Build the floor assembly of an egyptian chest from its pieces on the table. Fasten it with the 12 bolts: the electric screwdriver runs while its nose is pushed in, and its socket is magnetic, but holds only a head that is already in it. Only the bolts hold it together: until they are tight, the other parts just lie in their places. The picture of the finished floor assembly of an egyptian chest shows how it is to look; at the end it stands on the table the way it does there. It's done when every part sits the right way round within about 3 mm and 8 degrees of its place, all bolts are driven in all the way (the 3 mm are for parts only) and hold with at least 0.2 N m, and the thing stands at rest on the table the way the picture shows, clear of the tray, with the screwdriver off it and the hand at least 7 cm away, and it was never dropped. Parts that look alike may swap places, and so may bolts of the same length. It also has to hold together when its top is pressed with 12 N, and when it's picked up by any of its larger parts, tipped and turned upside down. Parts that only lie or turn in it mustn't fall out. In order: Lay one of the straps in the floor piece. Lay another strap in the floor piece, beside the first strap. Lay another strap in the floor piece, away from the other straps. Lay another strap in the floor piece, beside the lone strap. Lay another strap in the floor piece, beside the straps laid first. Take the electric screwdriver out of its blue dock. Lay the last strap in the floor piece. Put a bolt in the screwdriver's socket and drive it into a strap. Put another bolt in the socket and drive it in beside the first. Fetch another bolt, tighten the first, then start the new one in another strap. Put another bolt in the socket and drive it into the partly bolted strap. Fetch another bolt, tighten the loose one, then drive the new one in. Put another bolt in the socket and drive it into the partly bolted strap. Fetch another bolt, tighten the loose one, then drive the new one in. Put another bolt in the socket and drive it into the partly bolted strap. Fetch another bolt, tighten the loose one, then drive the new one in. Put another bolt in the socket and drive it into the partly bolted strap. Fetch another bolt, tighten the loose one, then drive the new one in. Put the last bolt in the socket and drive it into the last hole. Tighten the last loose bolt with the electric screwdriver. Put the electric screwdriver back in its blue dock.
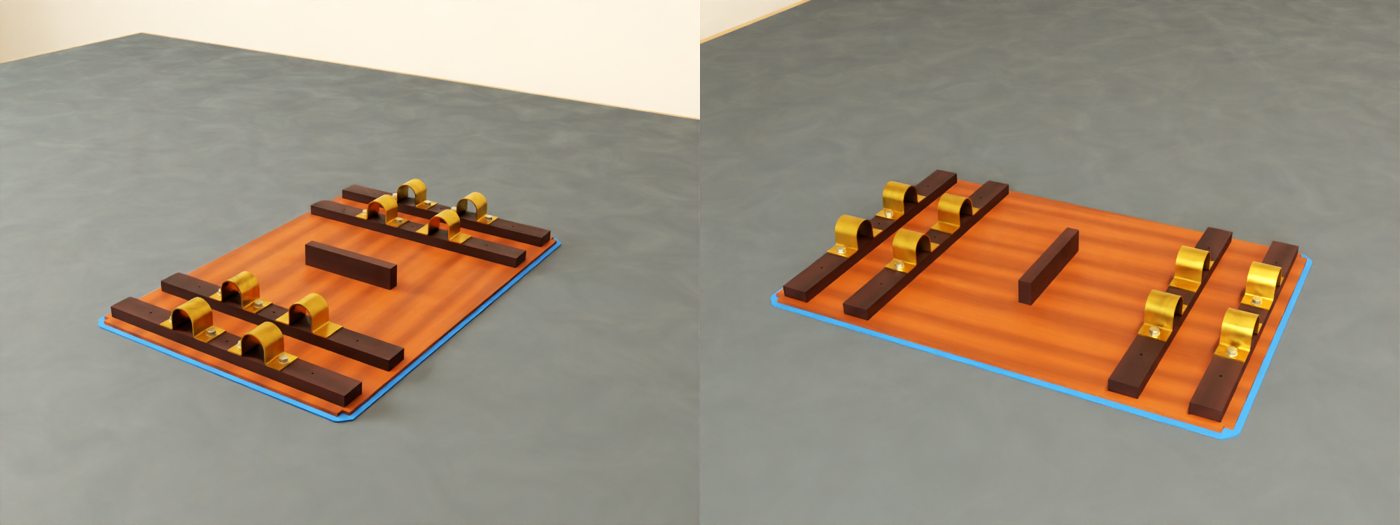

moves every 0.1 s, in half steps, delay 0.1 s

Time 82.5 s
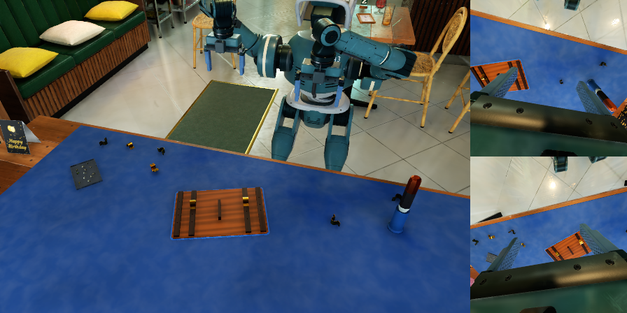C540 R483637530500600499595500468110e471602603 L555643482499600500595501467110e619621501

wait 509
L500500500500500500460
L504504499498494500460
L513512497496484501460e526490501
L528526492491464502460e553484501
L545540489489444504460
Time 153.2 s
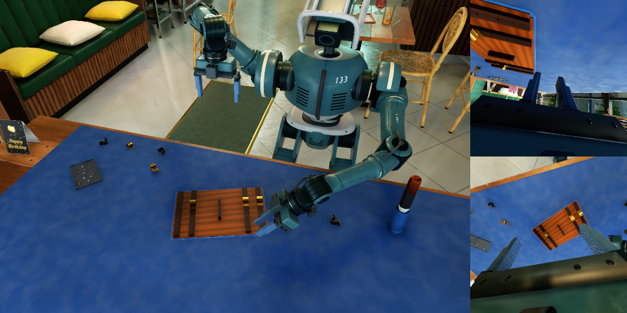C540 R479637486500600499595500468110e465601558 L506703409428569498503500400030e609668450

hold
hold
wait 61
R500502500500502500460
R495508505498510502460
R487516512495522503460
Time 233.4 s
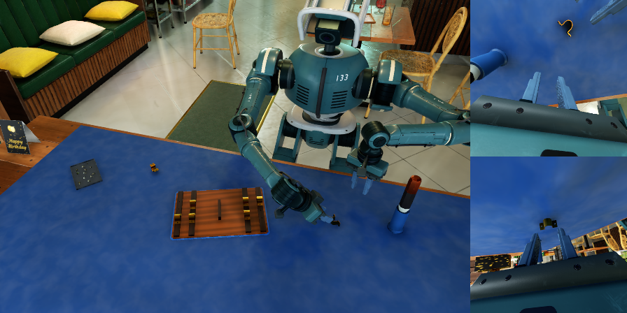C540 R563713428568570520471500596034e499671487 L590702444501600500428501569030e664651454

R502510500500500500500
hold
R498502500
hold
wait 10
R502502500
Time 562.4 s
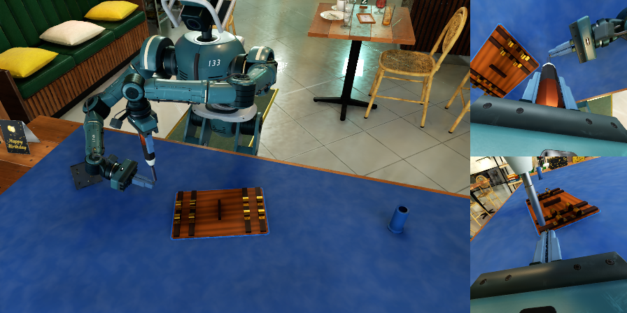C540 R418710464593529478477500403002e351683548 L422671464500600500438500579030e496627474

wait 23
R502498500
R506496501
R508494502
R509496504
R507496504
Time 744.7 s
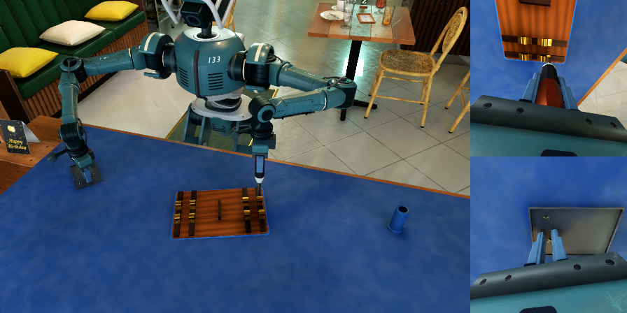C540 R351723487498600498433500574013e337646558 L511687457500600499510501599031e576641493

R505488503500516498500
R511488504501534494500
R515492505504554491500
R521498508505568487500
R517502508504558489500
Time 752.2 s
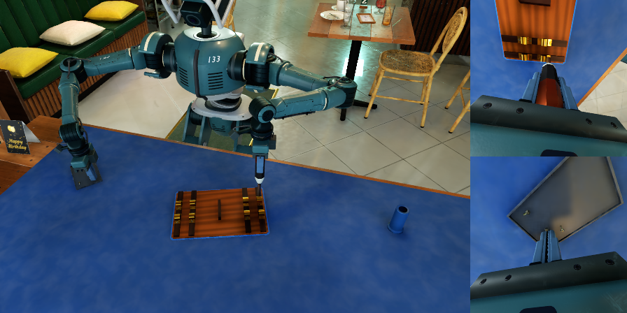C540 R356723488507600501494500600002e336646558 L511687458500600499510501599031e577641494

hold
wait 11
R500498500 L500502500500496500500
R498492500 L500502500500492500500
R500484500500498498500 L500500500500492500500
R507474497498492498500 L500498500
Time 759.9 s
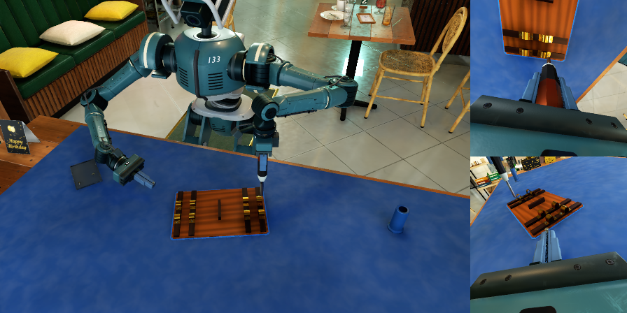C540 R418711464583533455453499412002e347680557 L513685458500600500505500600031e578641495

L492472500500498500500
L475466501500494500500
L454468503500490500500
L432474502500486500500
L411480504500482500500
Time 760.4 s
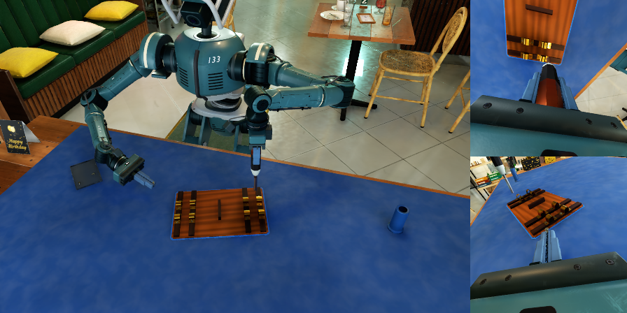C540 R418711464583533455453499412002e347680557 L503678458500600500498500600031e571638488

L399484506500478500500e425480446
Re498496500 L396484507498478500500
L396482507498478500500
L396484507500478502500
L396486507500478502500
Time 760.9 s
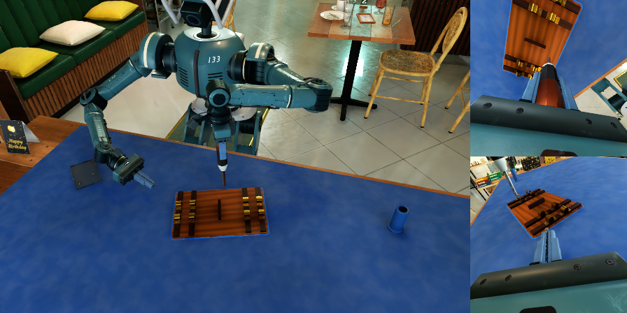C540 R418711464583533455453499412002e346680557 L475674460501600500477500597031e547632474

L396484509500478502500
L396484509500478500500
L398486510500478500500
L398486510498478502500
L396484509498478502500
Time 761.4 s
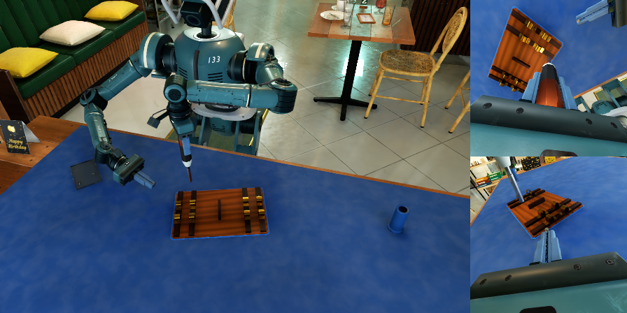C540 R418711464583533455453499412002e346680557 L449670462501600500459500591031e525629469

L401484506500478500500
L407488505500480500500
L424496503500482502500
L447504501498488502500
L469510500498494502500
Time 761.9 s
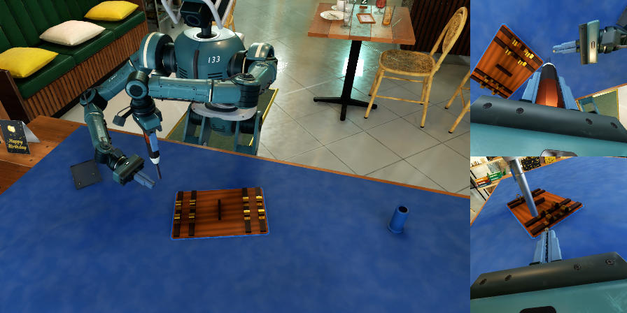C540 R418711464583533455453499412002e346680557 L425668464501600500442500582031e500626472

L488510500
L498506500
hold
hold
hold
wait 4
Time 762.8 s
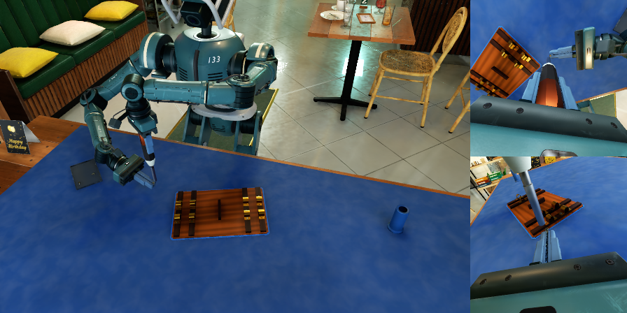C540 R418711464583533455453499412002e346680557 L422671464500600499441501581031e496627473

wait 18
R504496501
R508494502
R508494502
R508496502
R506496501
R504496501
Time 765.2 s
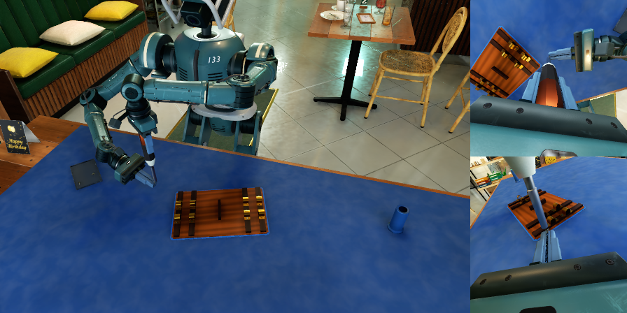C540 R419710464583533455453499412002e346679557 L422671464500600499441501581031e496627473

R502496500
R500496502
R500496502
R500496500
R500496500 L502498498500508500500
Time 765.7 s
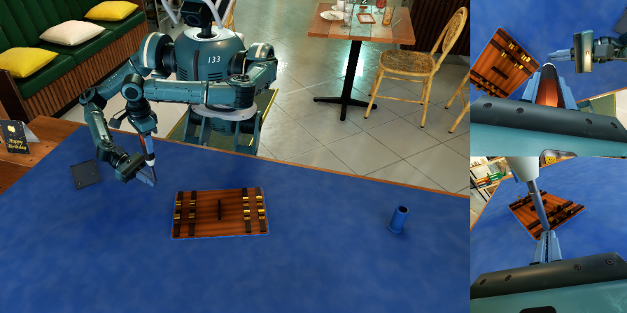C540 R420709465583533455453499412002e346679557 L422670464500600499441500581031e496627473

L500500498500514500500
L500500500500516498500
L500500500500516498500
hold
hold
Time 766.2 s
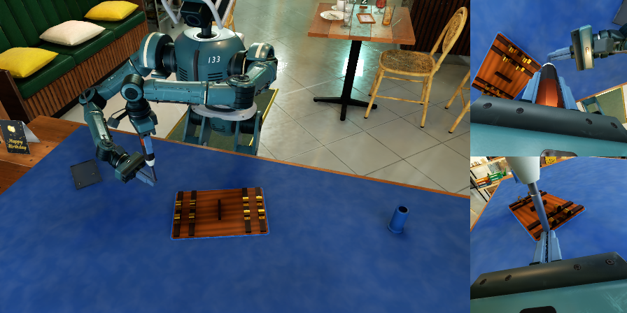C540 R420708464583533455453499412002e346679557 L422670464500600500451500587031e496627473

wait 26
R500500500500500500514
R500500500500500500509
hold
hold
hold
hold
hold
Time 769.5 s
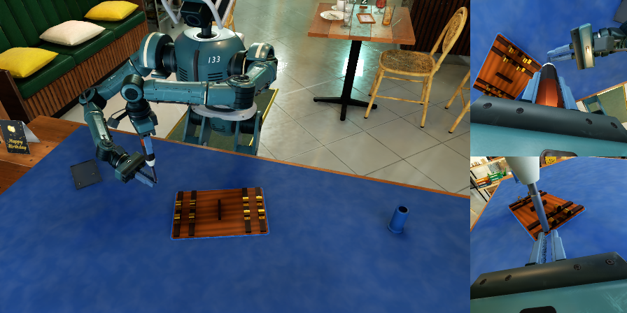C540 R420708464583533455453499412011e346679557 L422671464501600500452500588031e496627473

hold
R498500502 L502496500
R493502505 L507496497
R484504509500500502500 L519494496
R468506516499500506500 L538494492
R452508525501498516500 L557496489
R434510533502494531500 L579500485
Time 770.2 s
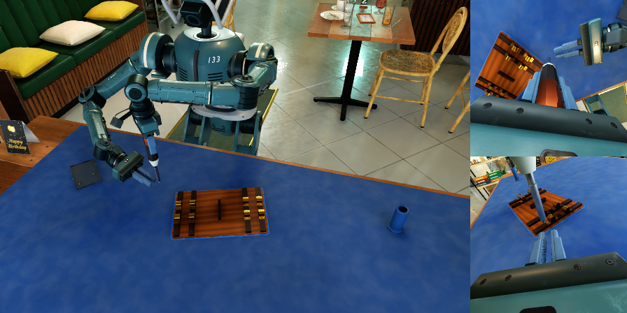C540 R416709466582535455453498412011e344678559 L426670463500600500452500588031e500627472

R417512536501490545500 L593504484
R404514540502486558500 L601506484
R397516542505482566500 L603508486
R393514543507478567500 L603508486
R391512545511474566500 L603508484
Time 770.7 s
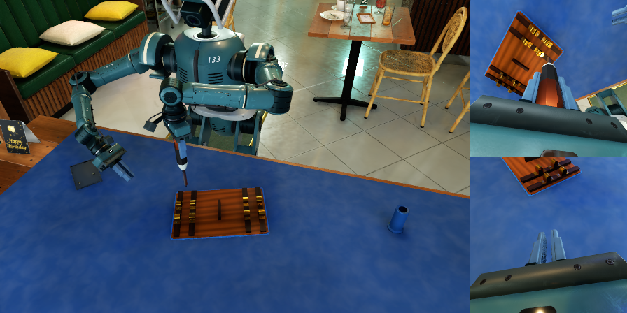C540 R389712478559573465471479407011e336661568 L454672458500600500452500588031e531630470

R390512547515472566500 L603508484
R391512545517472565500 L601508484e592508527
R391510543520470561500e497472493 L603508484
R400510541522470553500 L601508486
R417512534519476545500 L601508484
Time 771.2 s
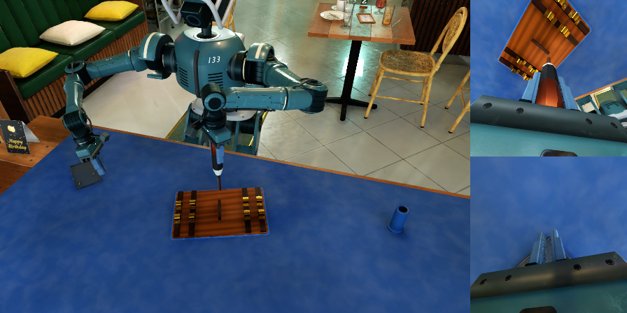C540 R363714488518597486505485401011e335654568 L480675454500600500452500588031e551633476

R441518527516482532500 L599508484
R467522514511488518500 L593510486
R484524507504494509500 L578514489
R495518503 L557518491
R500510500 L536524493
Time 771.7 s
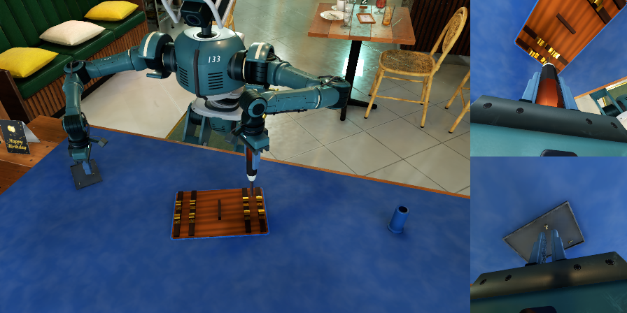C540 R349719494493600498522500402011e335653567 L508679450500600500452500588031e572638489

L515526497
R500502500 L504522499
L500514500
L498508500
hold
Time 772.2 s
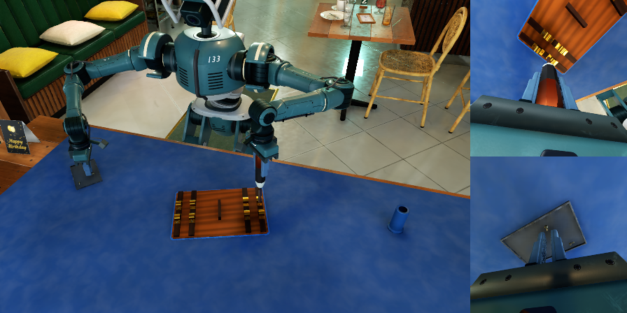C540 R349720494493600498522500402011e335654567 L511685449500600500452500588031e573640490

hold
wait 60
L500500500
L500502500
L502502500
L502502502
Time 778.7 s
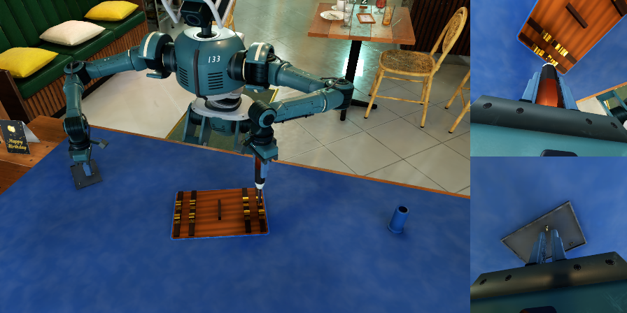C540 R349720494493600498522500402011e335654567 L511685449500600500452500588031e573640490

hold
L500498500
hold
hold
hold
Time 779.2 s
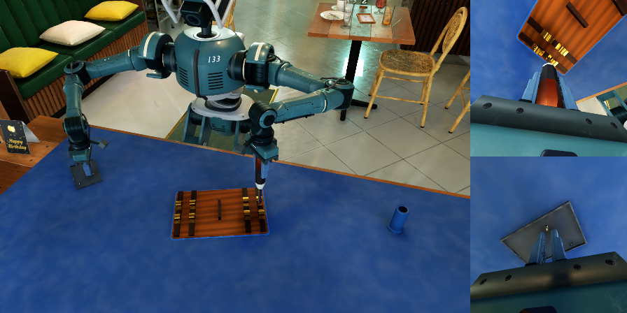C540 R349720494493600498522500402011e335654567 L511686449500600500452500588031e573640490

hold
hold
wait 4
R500504500 L498500500
R502506502
R502508502
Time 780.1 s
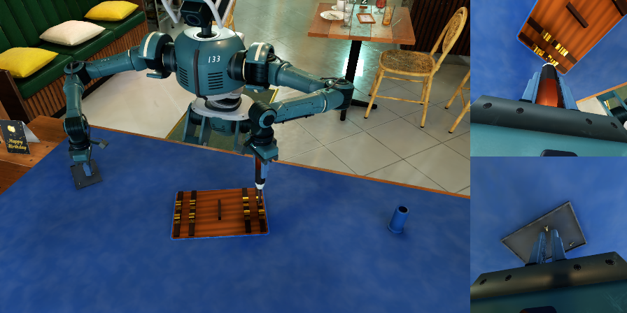C540 R349721494493600498522500402011e335654567 L511686449500600500452500588031e573640490

R500508500
R500508500
hold
R500502500
R498502500500500500489
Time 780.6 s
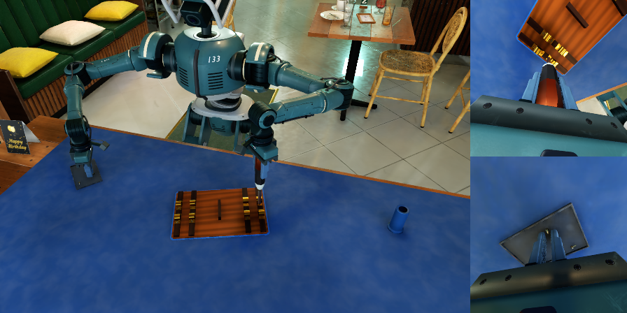C540 R349723494493600498522500402011e335654567 L511686449500600500452500588031e573640490

hold
hold
hold
hold
hold
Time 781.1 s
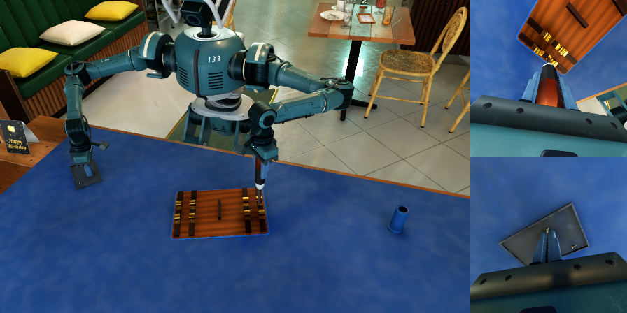C540 R349723494493600498522500402002e335654567 L511686449500600500452500588031e573640490

hold
hold
hold
hold
hold
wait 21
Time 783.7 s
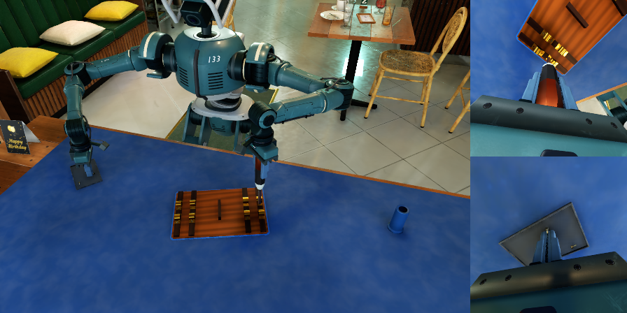C540 R349723494493600498522500402002e335654567 L511686449500600500452500588031e573640490

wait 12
L500496500
hold
L500494500
hold
L500498500
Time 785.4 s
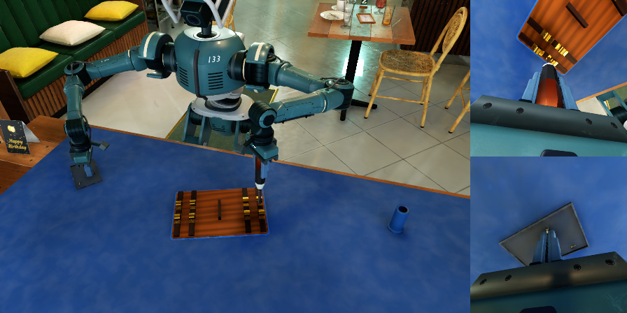C540 R349723494493600498522500402002e335654567 L511686449500600500452500588031e573640490

L500502500
L502502500
L502502502
L502502502
L500502500
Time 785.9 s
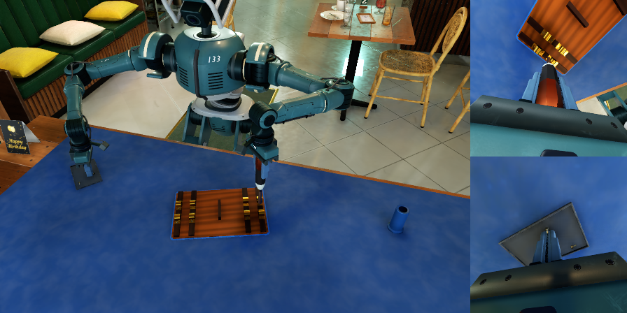C540 R349723494493600498522500402002e335654567 L511686450500600500452500588031e574640490

L500502500
L500502500
L500502500
hold
R500500500 L500498500
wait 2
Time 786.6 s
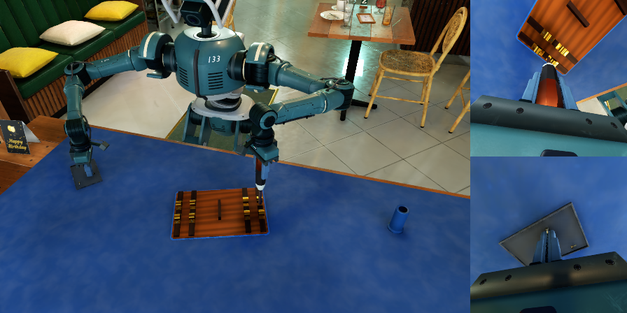C540 R349723494493600498522500402002e335654567 L511687449500600500452500588031e574640490

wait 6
R500498500
R500492500
R502484498500500498500
R509474496499502494500
R525472489497504485500
